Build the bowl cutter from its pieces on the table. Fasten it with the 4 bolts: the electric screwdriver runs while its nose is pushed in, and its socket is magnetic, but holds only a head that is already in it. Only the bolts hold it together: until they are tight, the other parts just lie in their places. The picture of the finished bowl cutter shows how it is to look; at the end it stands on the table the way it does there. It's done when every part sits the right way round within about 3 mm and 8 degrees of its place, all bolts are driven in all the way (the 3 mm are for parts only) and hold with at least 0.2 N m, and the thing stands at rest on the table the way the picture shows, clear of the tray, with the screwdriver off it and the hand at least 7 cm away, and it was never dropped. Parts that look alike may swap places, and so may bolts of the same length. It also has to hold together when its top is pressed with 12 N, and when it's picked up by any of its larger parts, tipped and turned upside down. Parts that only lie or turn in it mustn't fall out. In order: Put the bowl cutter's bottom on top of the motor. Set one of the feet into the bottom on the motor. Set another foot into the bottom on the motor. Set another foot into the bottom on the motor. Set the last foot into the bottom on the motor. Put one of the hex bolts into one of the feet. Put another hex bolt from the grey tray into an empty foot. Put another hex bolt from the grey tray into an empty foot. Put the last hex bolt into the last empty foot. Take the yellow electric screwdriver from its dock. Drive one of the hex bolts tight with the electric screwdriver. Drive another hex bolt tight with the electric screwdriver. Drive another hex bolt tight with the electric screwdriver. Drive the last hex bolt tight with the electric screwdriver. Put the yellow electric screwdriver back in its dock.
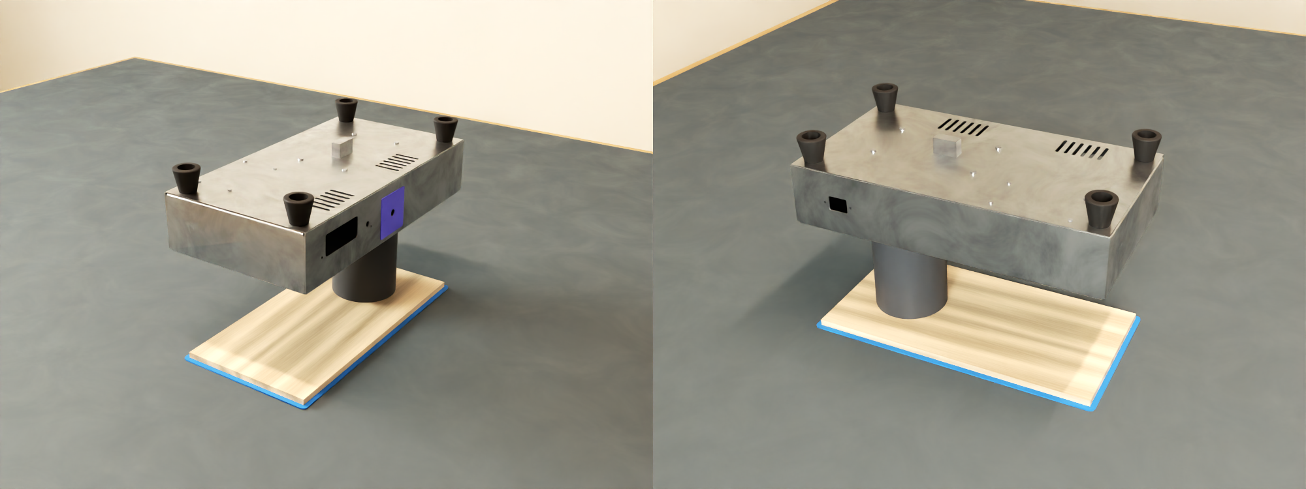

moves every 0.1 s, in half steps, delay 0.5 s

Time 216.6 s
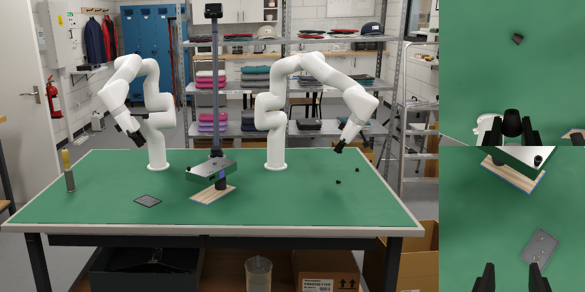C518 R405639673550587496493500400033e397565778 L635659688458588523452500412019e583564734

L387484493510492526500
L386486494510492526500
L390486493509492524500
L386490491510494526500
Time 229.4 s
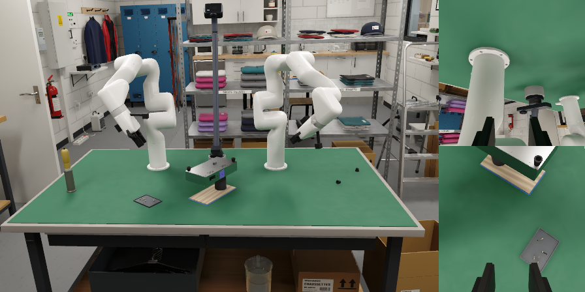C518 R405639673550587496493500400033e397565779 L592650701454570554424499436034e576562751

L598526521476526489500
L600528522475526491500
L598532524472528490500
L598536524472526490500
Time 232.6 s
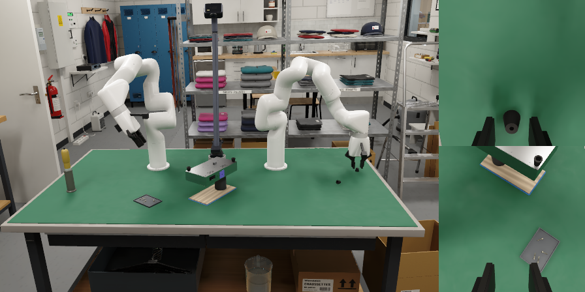C518 R405639673550587496493500400033e397565779 L675696721500600499400500507034e593569723

hold
hold
L500500500500500500476
hold
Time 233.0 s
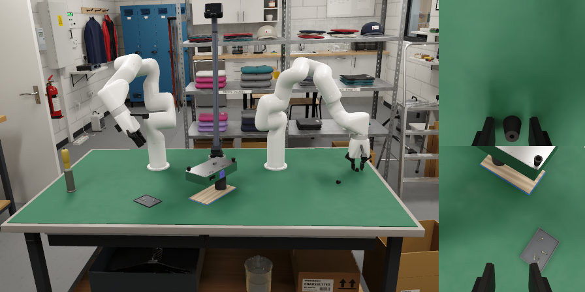C518 R405639673550587496493500400033e397565779 L675698721500600500400500507034e595570721

hold
hold
hold
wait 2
L500500500500500500493
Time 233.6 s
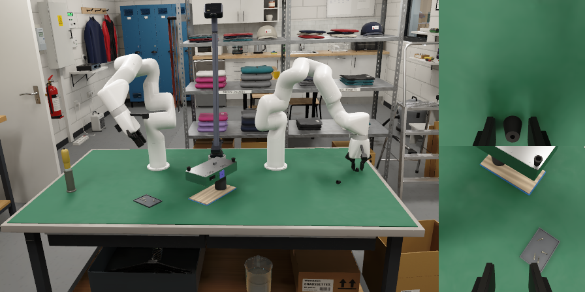C518 R405639673550587496493500400033e397565779 L675698721500600500400500507028e595570721

hold
hold
hold
hold
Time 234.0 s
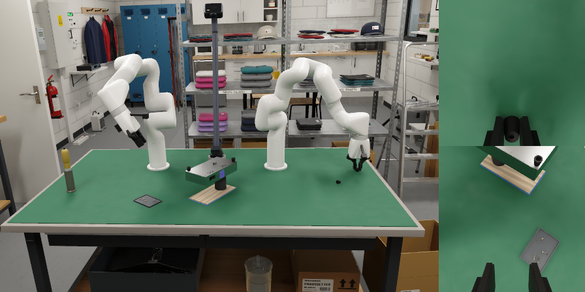C518 R405639673550587496493500400033e397565779 L675698721500600500400500507016e595570721

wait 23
R509502498 L499492499
R521502497500500497500 L499478499
R545504496499500490500 L499452499499502501500
R567502493498500483500 L494428497497504503500
R584504493498500474500 L486410491493508501500
R594504492497500467500 L477404484489514502500
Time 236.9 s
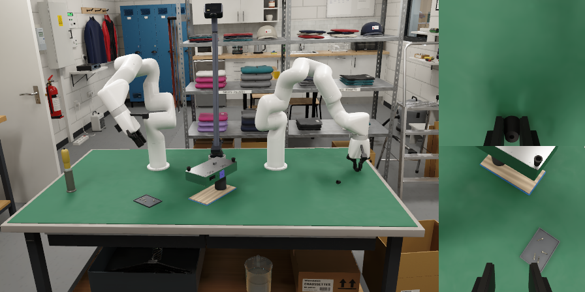C518 R405639673550587496493500400033e397565779 L675698721500600500400500507016e595570721

R595504491496502463500 L465408480483518505500
R594502489496502463500 L454414474477522508500
R597504492496500460500 L445418470474524507500
R595502491494500462500 L432428459476528509500
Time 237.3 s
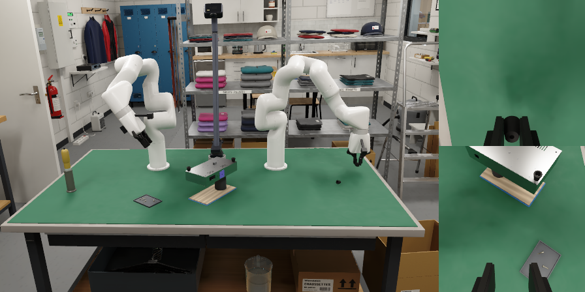C518 R414639672555583496493500400033e396565778 L675688720500600499400500508016e589566729

R595502491496502460500 L425438452474528510500
R594500492496502460500 L424446450475526512500
R592500491496502460500 L418456450475528512500
R595500491496500463500 L411462448477528513500e488526549
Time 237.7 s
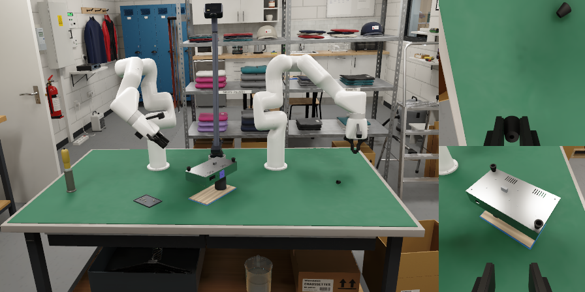C518 R435640671574567495493500400033e394565775 L667668716498599486402501521016e579564760

R592502491496502463500 L410470450477526516500
R594500492496502460500 L406472448477528516500
R587500493496502463500 L407478453477528516500
R581498493496502469500 L407482453478528518500
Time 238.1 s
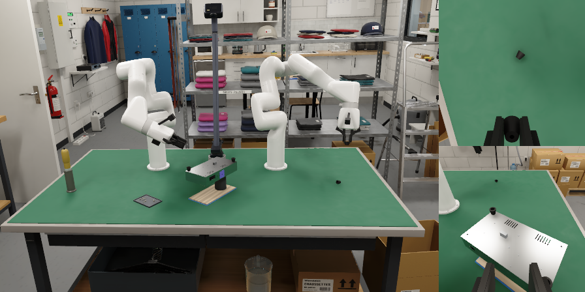C518 R456640669590543494493500400033e395563767 L652655706487594470408500539016e572569779

R568498494497502479500 L406484454478526520500
R554498494498500489500 L403486454479526522500
R538498494 L404490458482526522500
R527500497 L404490461484526521500
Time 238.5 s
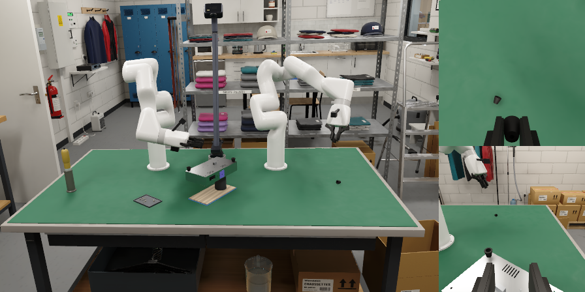C518 R476640667598517493493500400033e403562753 L633648695472586458418501557016e570575789

R520500498 L400490462484526521500
R513500499 L402490465484526521500
L398494466485526525500
L401494469488526525500
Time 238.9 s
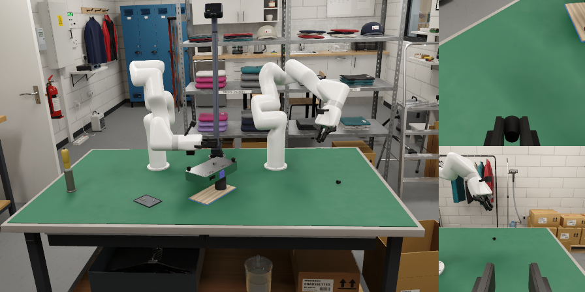C518 R491640666600501493493499400033e412564744 L613644685452574453431501572016e575580795

L399496471488526525500
L401496472488524525500
L402498476491524525500
L402498479492524524500e561490433
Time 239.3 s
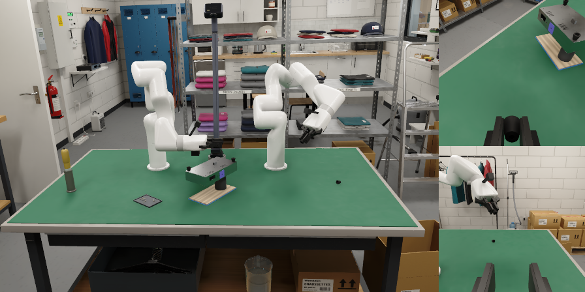C518 R496640666600500493493499400033e414564743 L591642677432560457447501585016e585583796

L397498483493524525500
L394498486495524527500
L399498488496524525500
L397498492496526525500
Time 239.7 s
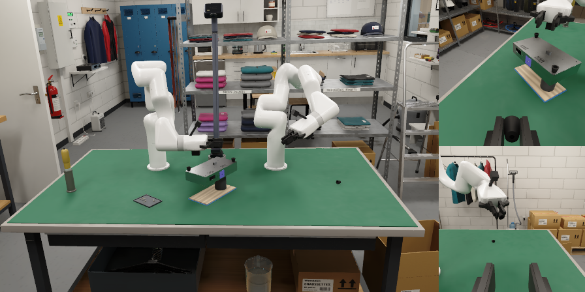C518 R496640666600500493493499400033e414564743 L569641670415542468465501594016e600582789

L400498495498522524500
L397498497501520521500
L407498499501516516500
L422498501501508510500
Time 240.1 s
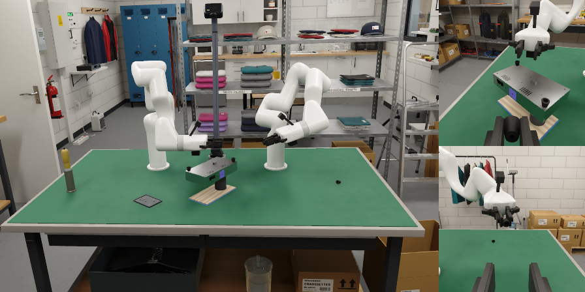C518 R496640666600500492492499400033e414564743 L547640666404524484484501599016e613581773

L442498502500504506500
L456498503
L470498497
L472500502500500500500
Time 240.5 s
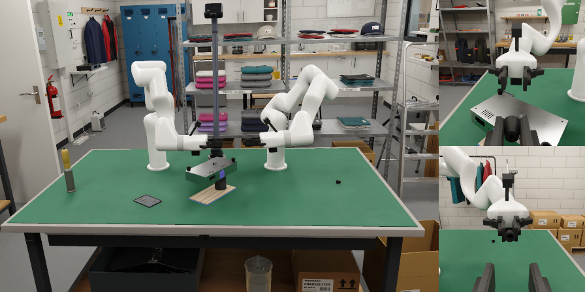C518 R496640666600500492492499400033e414564743 L525640665400506502502501600016e622582748

L480502502
L489500500
hold
hold
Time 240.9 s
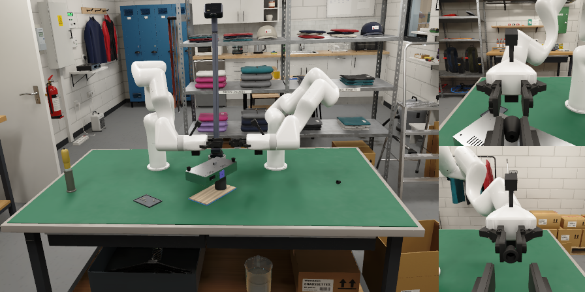C518 R496640666600500492492499400033e414564743 L511639665400501507507501600016e624585735

L500500500
hold
hold
hold
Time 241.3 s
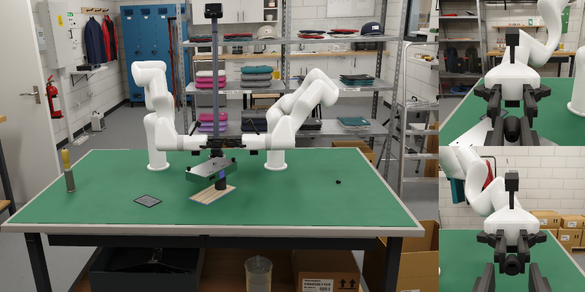C518 R496640666600500493493499400033e414564743 L506639665400501507507501600016e623585732

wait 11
R503500500
R507500499
R511500500
R510500499
R509500498
R507500499
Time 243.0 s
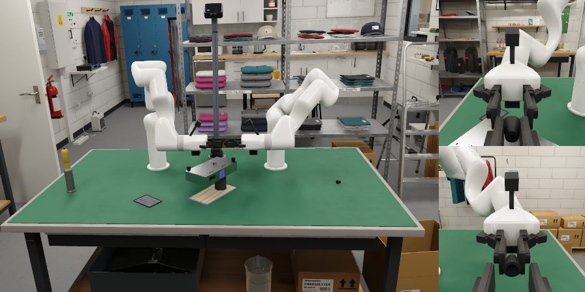C518 R496640666600500492492499400033e414564743 L506639665400501507507501600016e623585732

R506500500
hold
hold
R500502500501500499478
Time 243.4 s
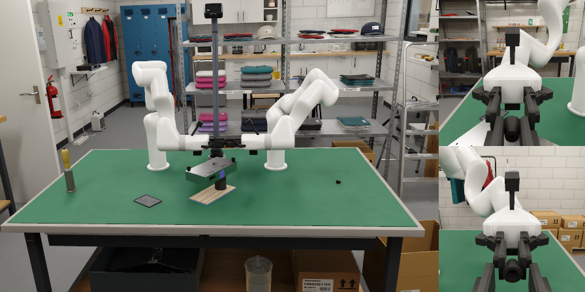C518 R498640666600500493493499400033e415564743 L506639665400501507507501600016e623585732

hold
hold
hold
hold
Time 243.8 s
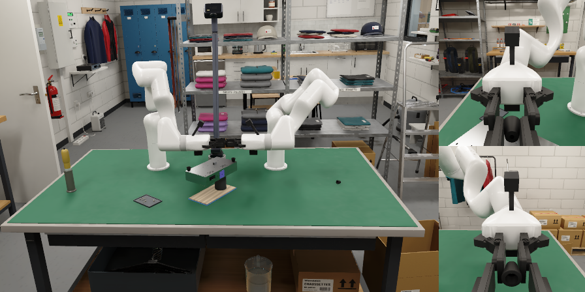C518 R499640666600500493493499400033e415564742 L506639665400501507507501600016e623585732

hold
hold
R500500500500500500491
hold
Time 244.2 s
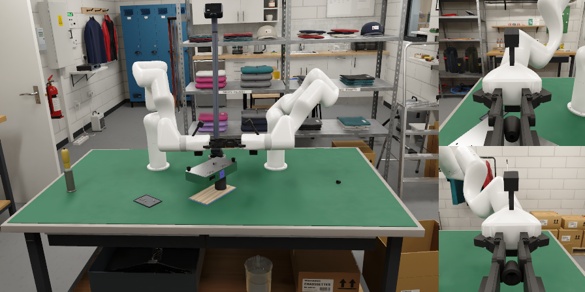C518 R499640666600500493493500400023e416564742 L506639665400501507507501600016e623585732

hold
hold
hold
hold
hold
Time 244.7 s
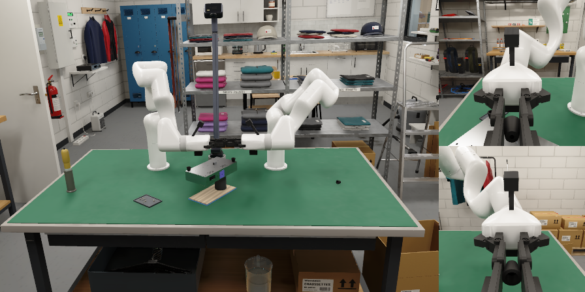C518 R499640666600500493493500400019e416564742 L506639665400501507507501600016e623585732

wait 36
L500500500500500500515
hold
hold
hold
hold
hold
R497498500 L503500500
R490498501 L513500499
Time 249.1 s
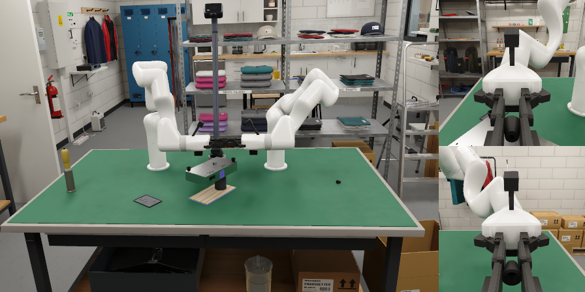C518 R499640666600500493493500400019e416564742 L506639665400501507507501600016e623585732

R477500502499500501500 L526500498
R463502499500500511500 L551500496500498497500
R455500493502500523500 L575502493499498493505
R461500487504500531500 L588502492499496484500
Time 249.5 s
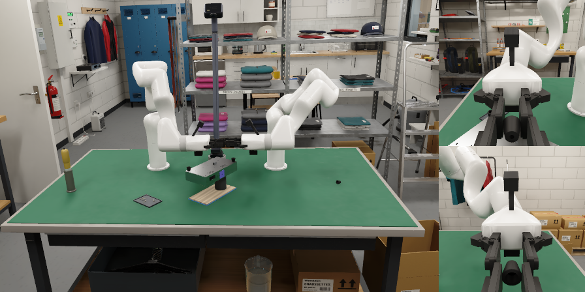C518 R499640666600500493493500400019e416564742 L506639665400501507507501600031e623585732

R471504483504500537500 L594500495498492474500
R478502477503500538500 L593502498498490469500
R483502475503500538500 L589504499500490467500
R484502474503500538500 L589504499501490466500
